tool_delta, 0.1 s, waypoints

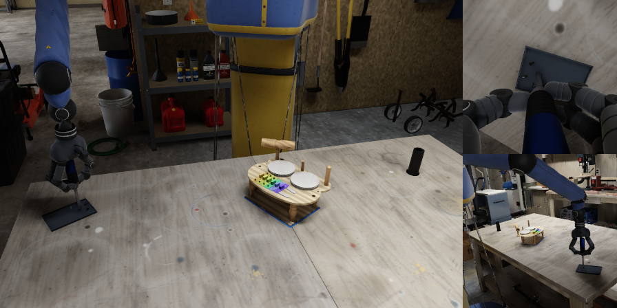R -507 689 1001, -8 100 -1, -59 -5 -81, 10, tips 0 -19 157, 15 14 159, -15 14 159. Base. Camera 793, 0 50 87, 100 0 0

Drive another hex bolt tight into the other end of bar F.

R500500500500500500490t500514492i500487493m500489493 B500500500
